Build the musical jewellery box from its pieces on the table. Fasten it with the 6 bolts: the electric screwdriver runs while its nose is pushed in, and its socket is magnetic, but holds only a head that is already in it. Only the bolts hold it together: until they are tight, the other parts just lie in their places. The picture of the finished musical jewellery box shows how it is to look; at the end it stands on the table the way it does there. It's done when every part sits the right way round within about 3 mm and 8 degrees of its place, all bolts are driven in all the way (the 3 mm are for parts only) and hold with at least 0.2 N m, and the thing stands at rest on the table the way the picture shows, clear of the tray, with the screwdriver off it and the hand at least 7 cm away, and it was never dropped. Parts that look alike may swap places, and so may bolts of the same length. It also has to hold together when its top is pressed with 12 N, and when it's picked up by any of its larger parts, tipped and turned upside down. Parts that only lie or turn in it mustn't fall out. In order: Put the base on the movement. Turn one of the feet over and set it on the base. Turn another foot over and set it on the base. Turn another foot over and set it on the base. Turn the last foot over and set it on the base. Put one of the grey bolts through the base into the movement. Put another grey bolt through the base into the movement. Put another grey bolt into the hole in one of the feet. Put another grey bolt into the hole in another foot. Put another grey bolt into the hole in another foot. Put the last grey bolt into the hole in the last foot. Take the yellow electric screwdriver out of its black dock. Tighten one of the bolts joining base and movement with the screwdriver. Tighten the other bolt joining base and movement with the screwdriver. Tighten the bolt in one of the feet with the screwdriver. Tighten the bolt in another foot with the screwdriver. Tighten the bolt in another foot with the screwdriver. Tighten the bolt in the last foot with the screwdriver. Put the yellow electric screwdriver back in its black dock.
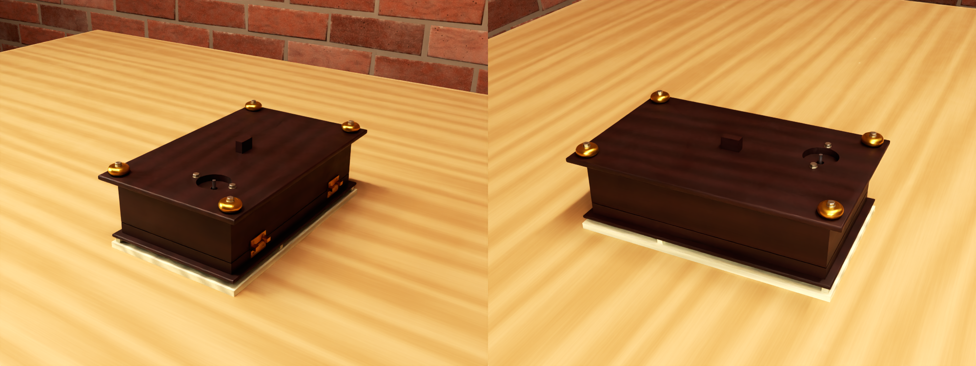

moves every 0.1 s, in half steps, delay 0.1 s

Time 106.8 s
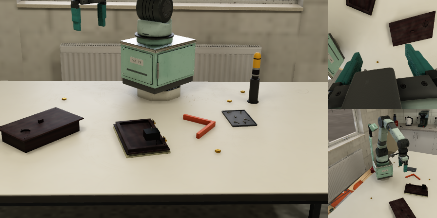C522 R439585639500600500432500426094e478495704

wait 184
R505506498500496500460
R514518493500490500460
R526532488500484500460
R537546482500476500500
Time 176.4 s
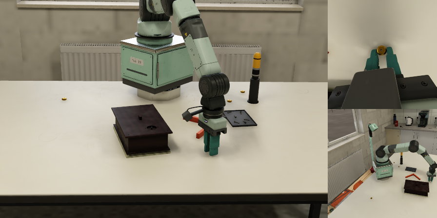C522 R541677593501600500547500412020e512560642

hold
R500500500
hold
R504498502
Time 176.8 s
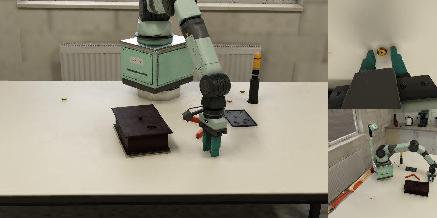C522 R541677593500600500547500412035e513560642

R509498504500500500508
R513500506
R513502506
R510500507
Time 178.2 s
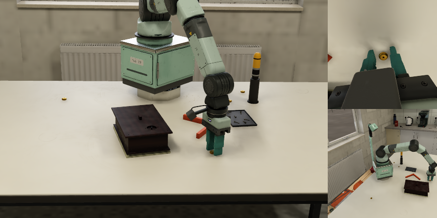C522 R544677595500600500547500412031e515559643

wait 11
R496502498
R495502497
R495502497
hold
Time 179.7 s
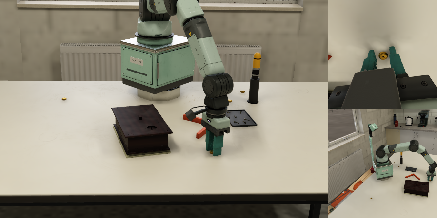C522 R543677594500600500547500412031e514559642

hold
R500500500500500500494
hold
hold
hold
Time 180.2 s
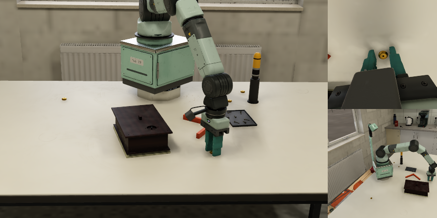C522 R543677594500600500547500412025e514559642

R502500501500500500494
hold
R500500500500500500494
hold
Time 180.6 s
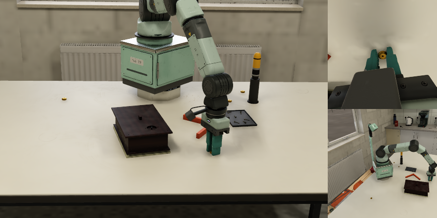C522 R543677594500600500547500412020e514559642

hold
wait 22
R500486500
R500466500
R487442496500504500500
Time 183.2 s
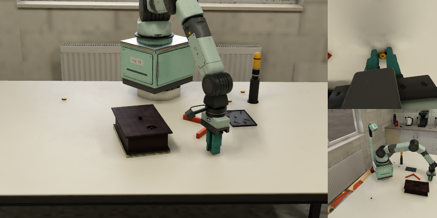C522 R543675594500600500547500412020e514559642

R468428493500510500500
R446424492500516500500
R430428493500518500500
R416440491500522500500
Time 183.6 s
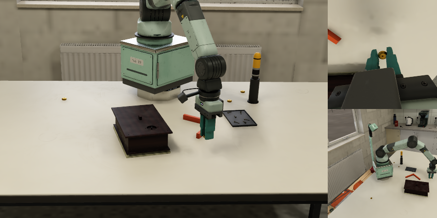C522 R537662593500600499541499409020e509547645

R407460491502524501500
R398476491502526501500
R396486490500526500500
R395492488500526500500
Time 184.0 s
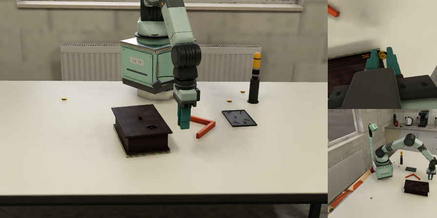C522 R518653591500600500525500403020e498539648

R390494485500528500500
R392494484500528500500
R393490482500528500500
R404486483500524500500
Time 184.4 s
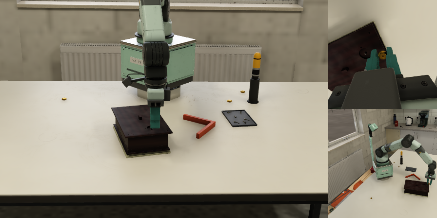C522 R493651588500600500502500400020e486538648

R415486488500520500500
R437496492500516500500
R464512496500510500500
R486516498
